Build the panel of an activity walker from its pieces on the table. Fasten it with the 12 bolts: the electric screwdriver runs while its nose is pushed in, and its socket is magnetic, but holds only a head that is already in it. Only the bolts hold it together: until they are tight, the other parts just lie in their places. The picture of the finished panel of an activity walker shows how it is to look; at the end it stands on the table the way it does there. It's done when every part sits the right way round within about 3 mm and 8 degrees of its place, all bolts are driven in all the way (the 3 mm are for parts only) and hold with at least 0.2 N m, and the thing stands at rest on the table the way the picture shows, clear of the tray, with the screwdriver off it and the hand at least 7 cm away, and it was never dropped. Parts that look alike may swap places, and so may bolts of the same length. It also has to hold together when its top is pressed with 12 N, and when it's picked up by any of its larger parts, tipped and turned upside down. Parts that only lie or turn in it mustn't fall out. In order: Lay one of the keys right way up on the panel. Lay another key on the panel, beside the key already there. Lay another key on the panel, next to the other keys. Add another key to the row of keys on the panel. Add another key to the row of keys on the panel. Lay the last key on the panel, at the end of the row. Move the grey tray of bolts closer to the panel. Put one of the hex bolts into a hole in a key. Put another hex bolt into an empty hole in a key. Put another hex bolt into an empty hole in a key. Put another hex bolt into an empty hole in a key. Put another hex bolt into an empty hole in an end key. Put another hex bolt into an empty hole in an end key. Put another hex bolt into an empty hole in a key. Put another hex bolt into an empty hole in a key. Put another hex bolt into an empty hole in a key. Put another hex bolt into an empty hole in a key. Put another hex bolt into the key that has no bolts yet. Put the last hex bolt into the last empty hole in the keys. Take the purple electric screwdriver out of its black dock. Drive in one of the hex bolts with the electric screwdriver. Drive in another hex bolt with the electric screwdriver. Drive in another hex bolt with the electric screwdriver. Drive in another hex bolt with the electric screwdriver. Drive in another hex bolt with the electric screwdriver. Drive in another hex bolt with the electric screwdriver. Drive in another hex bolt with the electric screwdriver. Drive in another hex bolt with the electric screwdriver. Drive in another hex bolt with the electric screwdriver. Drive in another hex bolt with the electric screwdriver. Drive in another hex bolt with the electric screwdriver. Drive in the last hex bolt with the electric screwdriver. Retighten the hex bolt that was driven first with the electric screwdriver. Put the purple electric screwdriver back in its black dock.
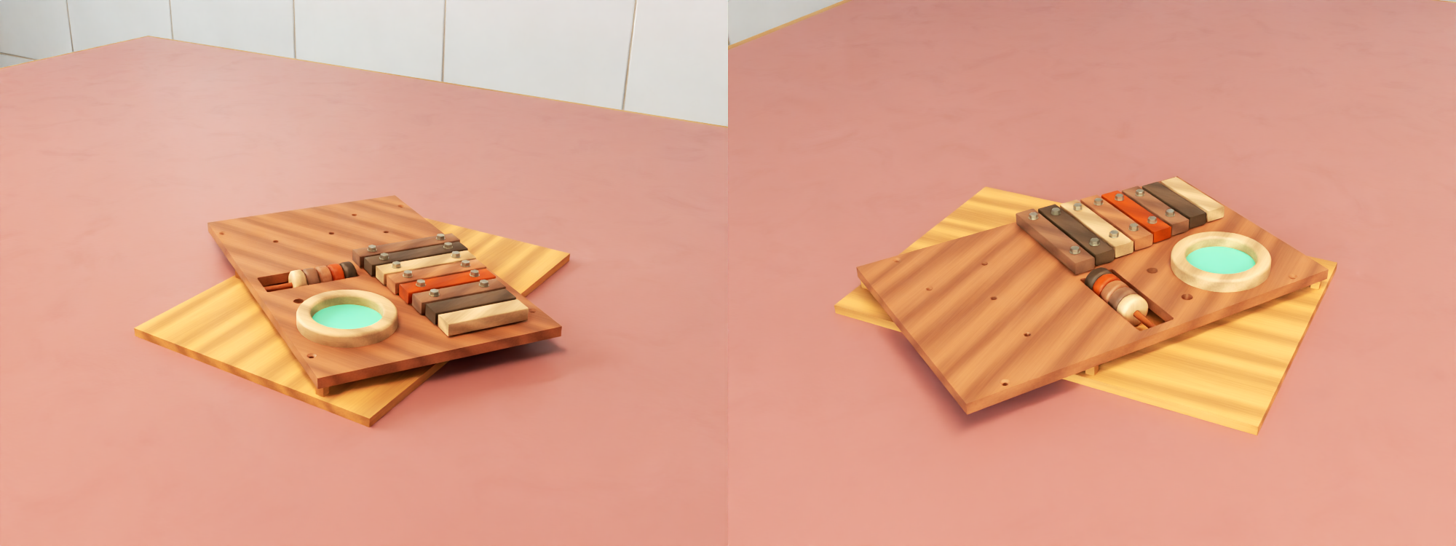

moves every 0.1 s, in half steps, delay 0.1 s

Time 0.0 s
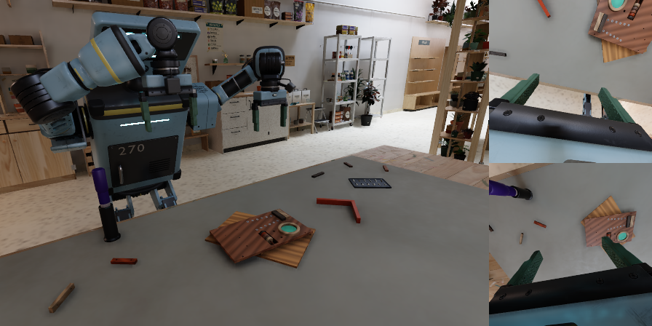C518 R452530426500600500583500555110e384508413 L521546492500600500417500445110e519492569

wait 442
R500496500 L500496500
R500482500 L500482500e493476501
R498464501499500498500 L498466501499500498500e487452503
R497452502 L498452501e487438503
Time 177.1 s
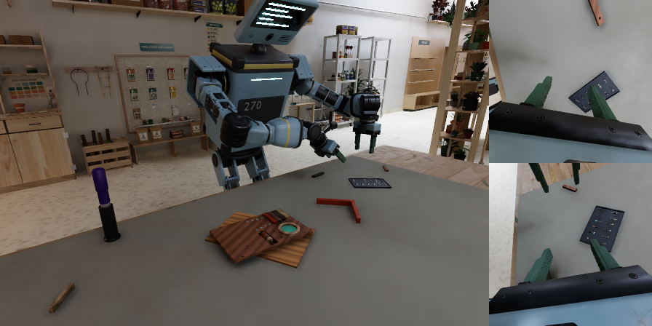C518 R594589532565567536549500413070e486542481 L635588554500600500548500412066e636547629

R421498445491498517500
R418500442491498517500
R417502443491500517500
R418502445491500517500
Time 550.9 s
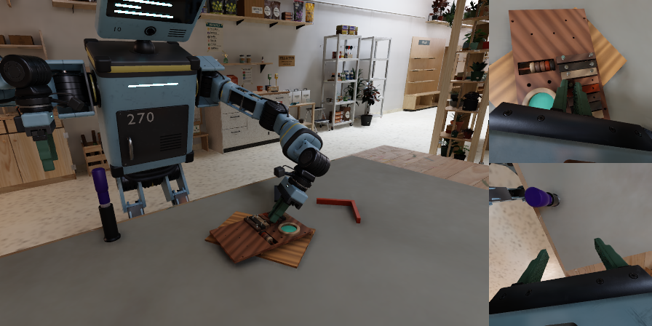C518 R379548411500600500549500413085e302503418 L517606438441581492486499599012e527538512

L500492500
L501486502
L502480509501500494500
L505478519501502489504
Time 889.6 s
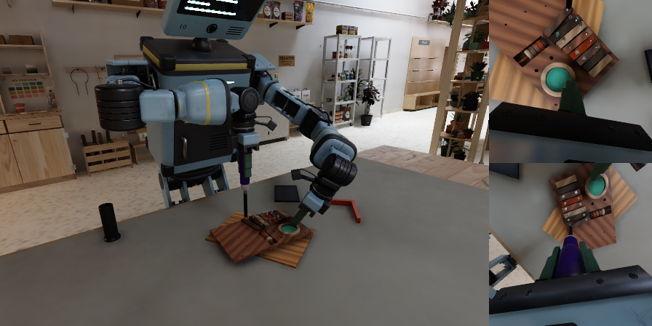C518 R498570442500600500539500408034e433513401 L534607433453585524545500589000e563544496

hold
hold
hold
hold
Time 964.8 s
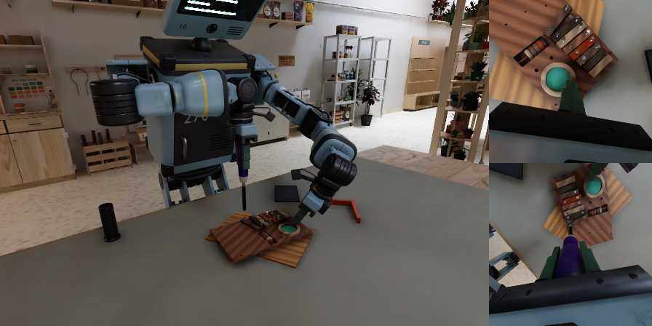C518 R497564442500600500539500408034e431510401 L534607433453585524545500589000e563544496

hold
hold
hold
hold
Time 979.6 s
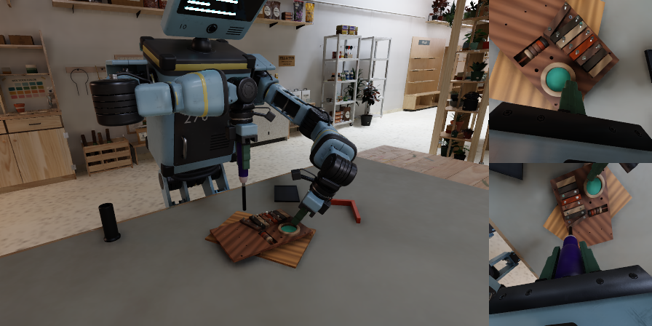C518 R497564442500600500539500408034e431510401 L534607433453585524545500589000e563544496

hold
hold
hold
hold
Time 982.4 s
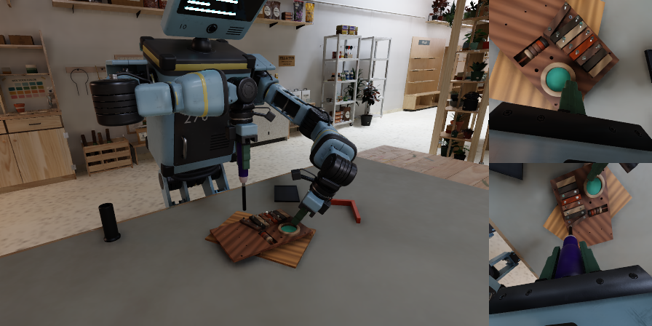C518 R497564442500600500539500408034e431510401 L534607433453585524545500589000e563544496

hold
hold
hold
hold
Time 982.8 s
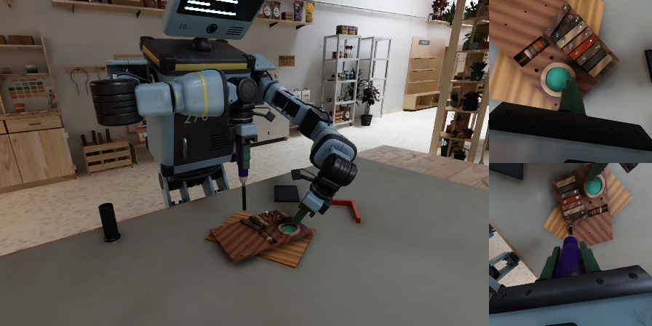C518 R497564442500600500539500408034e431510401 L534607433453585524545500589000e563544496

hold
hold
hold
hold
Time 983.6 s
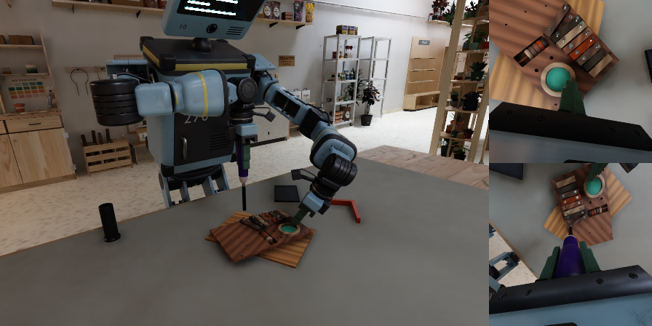C518 R497564442500600500539500408034e431510401 L534607433453585524545500589000e563544496

R500498497
R496496495
R488492492
R474490483
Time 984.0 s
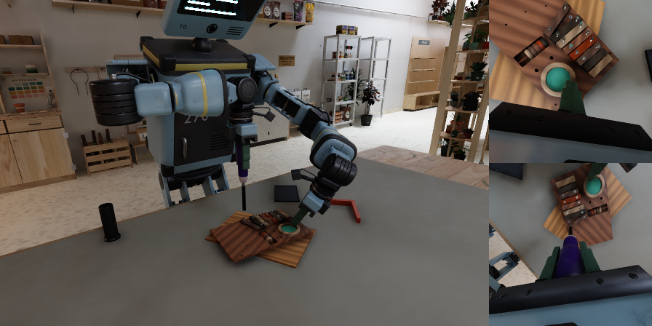C518 R496563441500600500539500408034e431510401 L534607433453585524545500590000e563544496

R458492472e449488487
R441494460
R430494453
R425496450
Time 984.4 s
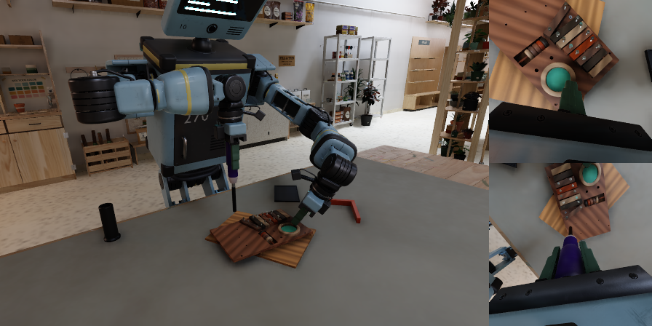C518 R485562434500600500539500408034e414508397 L534607433452585524545500590000e563544496

R423498451
R423500451
R423500451
R422500450e402494519
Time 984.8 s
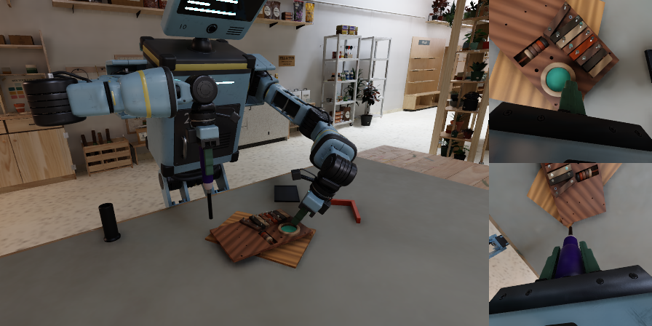C518 R468562423500600500539500408034e393509398 L534607433453585524545500590000e563544496

R425500450
R435498457
R449500464
R466498476
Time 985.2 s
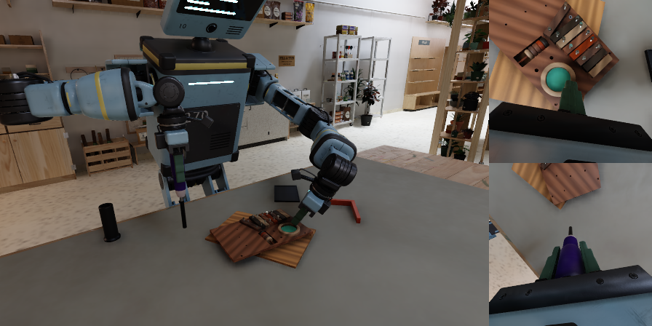C518 R454562414500600500539500408034e378508402 L534607433453585524545500589000e562544495

R480498485
R492498493
hold
hold
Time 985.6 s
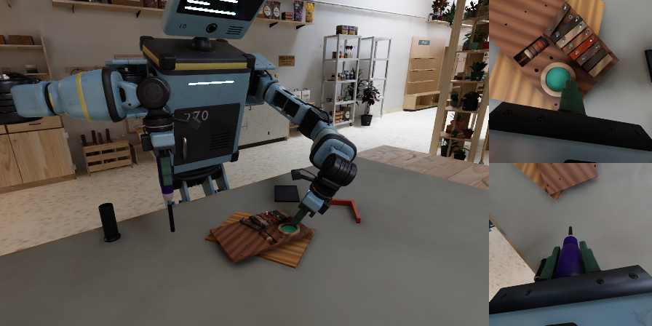C518 R449561411500600500539500408034e372508404 L534607433453585524545500589000e562544495

hold
hold
hold
hold
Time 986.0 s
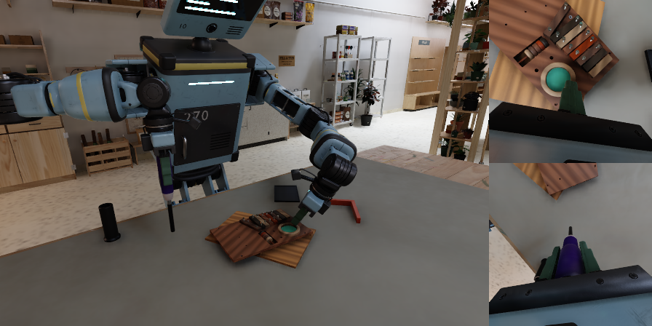C518 R449561411500600500539500408034e372508404 L534607433453585524545500589000e562544495

hold
hold
hold
hold
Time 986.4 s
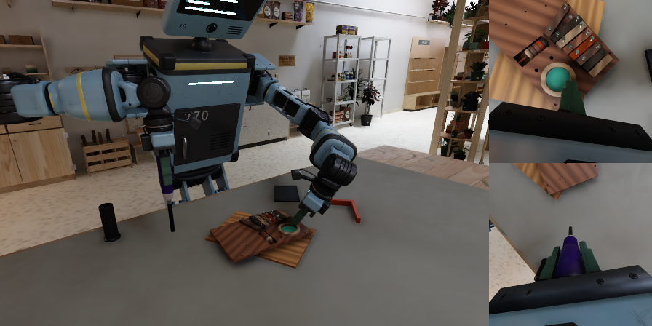C518 R449561411500600500539500408034e372508404 L534607433453585524545500589000e562544495

hold
hold
L499514506
L499512506
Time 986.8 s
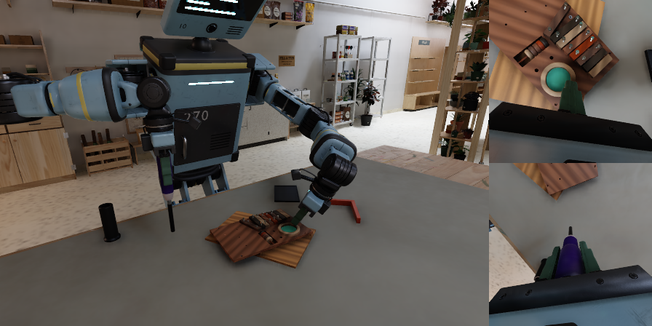C518 R449561411500600500539500408034e372508404 L534607433453585524545500589000e563544496

L501506504
L501498504
L500488503
L498476501
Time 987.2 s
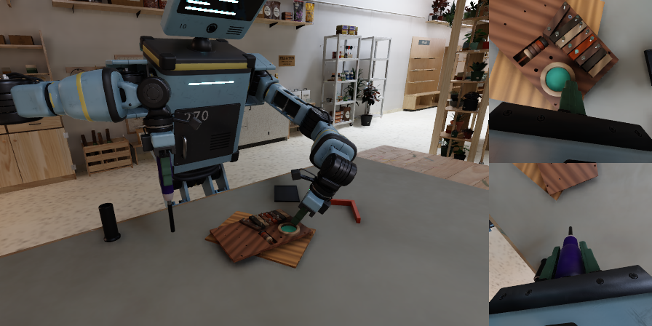C518 R449562411500600500539500408034e372508404 L534607434453585524545499590000e563544496

L494470499499496498500
L490470500499490496540
L483472501497482492540
L474474500494472489540
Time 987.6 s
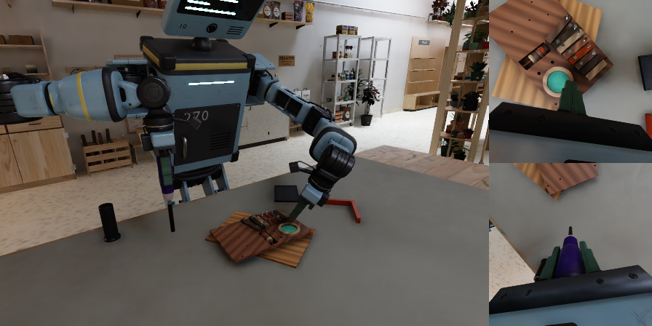C518 R449561411500600500539500408034e372508404 L532600434454586521540499592013e567542499

L464482503496464485540
L457488504495458481540
L451492503495454478540
L452494500497452480530e506498501
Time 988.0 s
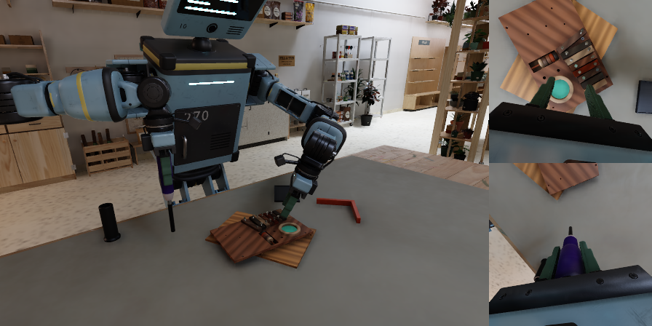C518 R449561411500600500539500408034e372508404 L524596434463593505512500599071e571543504

L452500500499452480500
L452500500503452478500
L450502501505452478500
L450506501505452478500
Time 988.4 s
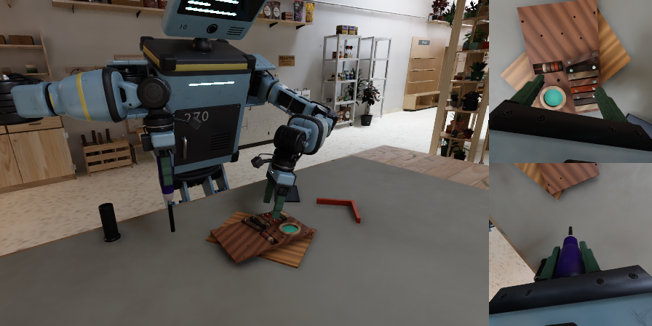C518 R449561411500600500539500408034e372509404 L513596434479598494476501597093e568543499

L451510503507454479500
L456512502508456481500
L463516501509462485500
L470520501507470489500
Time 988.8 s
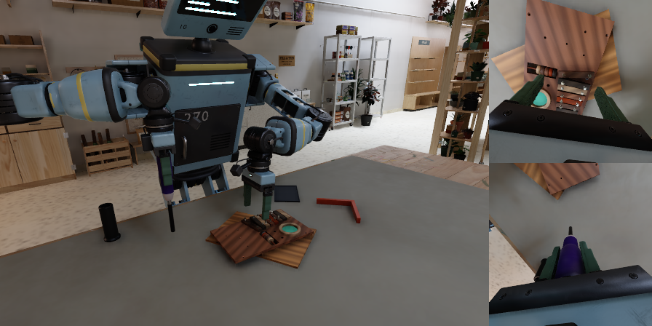C518 R449561411500600500539500408034e372509404 L503598434496600495445502583093e558545491

L480520501505480493500
L488518501503490495500
L496514501
L498510501500498500500
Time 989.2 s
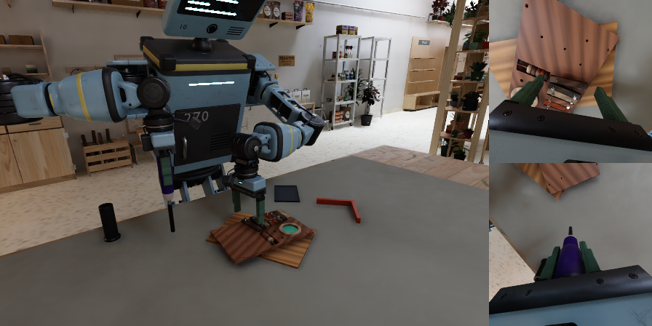C518 R449562411500600500539500408034e372509404 L499602434502600499435502576093e553547489

L500504500
hold
hold
hold
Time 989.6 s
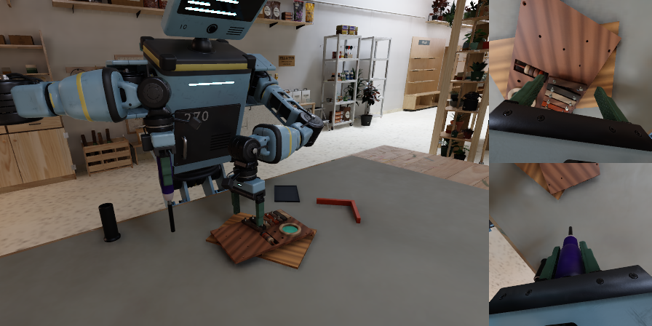C518 R449562411500600500539500408034e372509404 L499603434502600498434502575093e553547489

hold
hold
hold
hold
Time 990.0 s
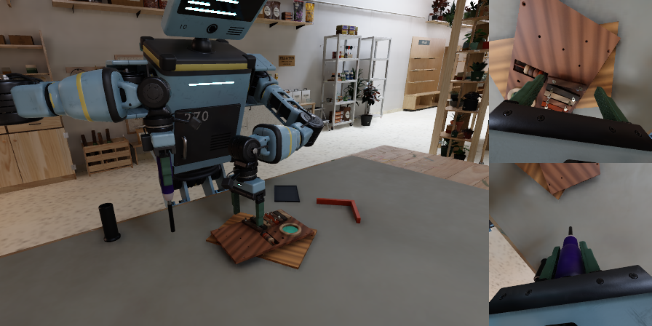C518 R449562411500600500539500408034e372509404 L499603434502600498434502575093e553547489

hold
hold
hold
hold
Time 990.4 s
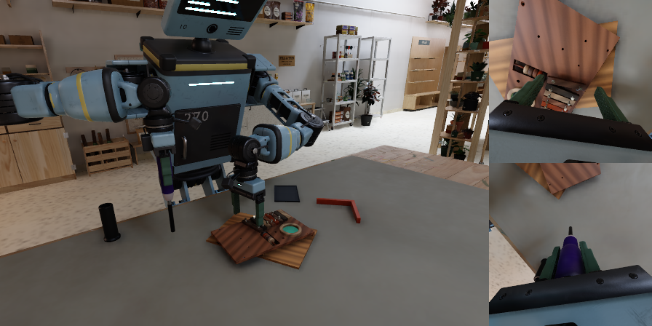C518 R449562411500600500539500408034e372509404 L499603434502600498434502575093e553547489

hold
hold
hold
hold
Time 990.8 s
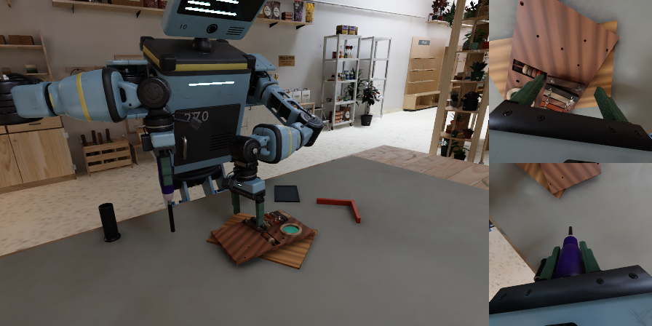C518 R449562411500600500539500408034e372509404 L499603434502600498434502575093e553547489

hold
hold
hold
hold
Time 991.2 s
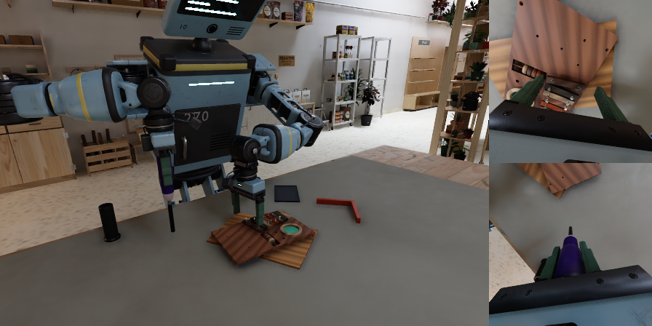C518 R449562411500600500539500408034e372509404 L499603434502600498434502575093e553547489

hold
hold
hold
hold
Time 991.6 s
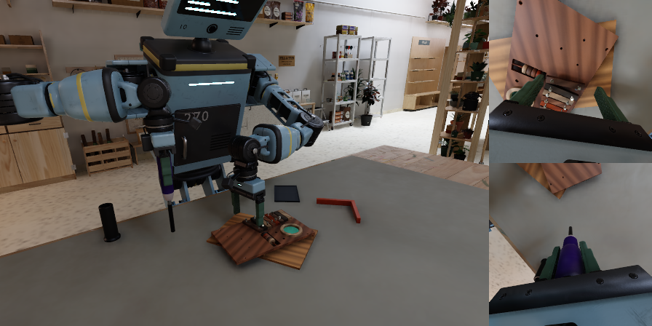C518 R449562411500600500539500408034e372509404 L499603434502600498434502575093e553547489

hold
hold
hold
hold
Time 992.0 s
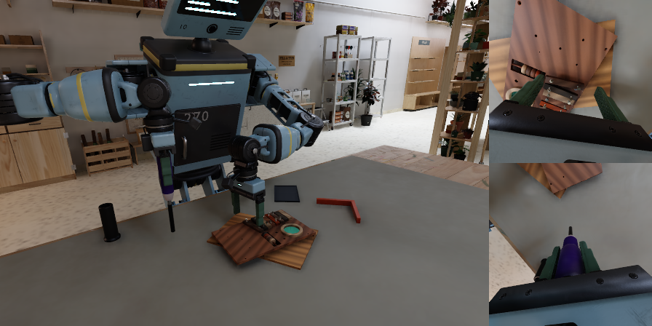C518 R449562411500600500539500408034e372509404 L499603434502600498434502575093e553547489

hold
hold
hold
hold
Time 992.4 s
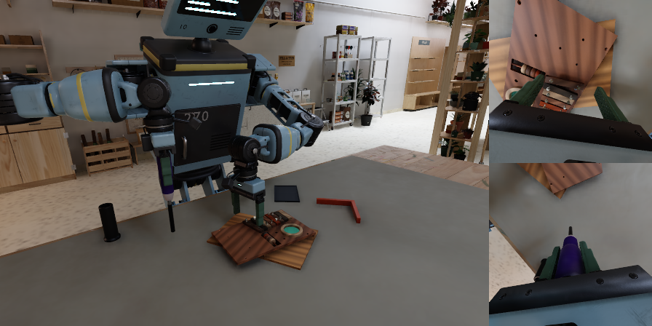C518 R449562411500600500539500408034e372509404 L499603434502600498434502575093e553547489

hold
hold
hold
hold
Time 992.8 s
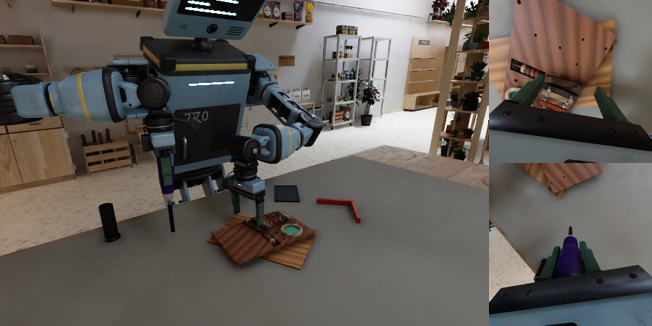C518 R449562411500600500539500408034e372509404 L499603434502600498434502575093e553547489

hold
hold
hold
hold
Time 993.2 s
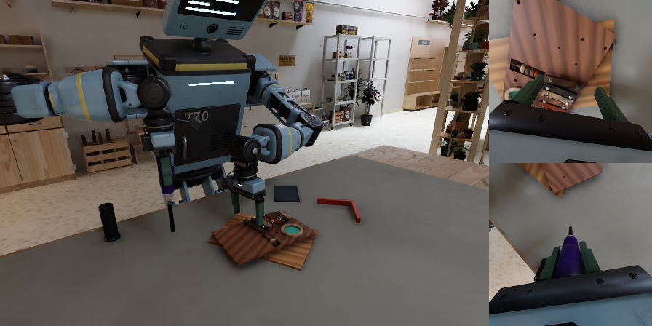C518 R449562411500600500539500408034e372509404 L499603434502600498434502575093e553547489

hold
hold
hold
hold
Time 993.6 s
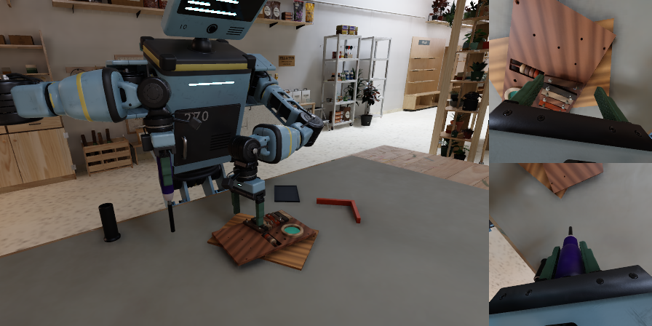C518 R449562411500600500539500408034e372509404 L499603434502600498434502575093e553547489

hold
hold
hold
hold
